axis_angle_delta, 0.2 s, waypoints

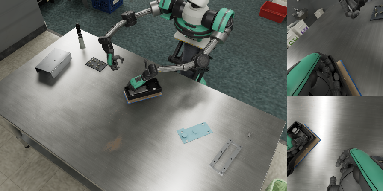R 568 -273 145, -57 50 -66, 63 -25 -74, 16, tips 18 25 106, 17 68 107, 6 44 74, -10 40 66, -21 39 60. L 618 -127 48, -9 -15 -99, -75 67 -3, 14, tips 17 -27 106, 17 -68 108, 7 -43 74, -10 -41 65, -22 -39 60. Base. Camera 1529 556 1349, -53 -35 -77, -55 83 -1

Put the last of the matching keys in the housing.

right position: 0.0 -0.1 0.0; rotation: 0.22 -0.61 0.76 0.6; thumb: 0.0 0.0 0.0; middle: 0.0 0.0 0.0; little: 0.0 0.0 -0.1
left position: -0.1 0.0 2.5; gripper: 1.4; thumb: 0.0 0.0 0.0; index: 0.0 0.0 0.0; middle: 0.0 0.0 0.0; ring: 0.0 0.0 0.0; little: 0.0 0.0 0.0
base: 0.1 0.0 0.0
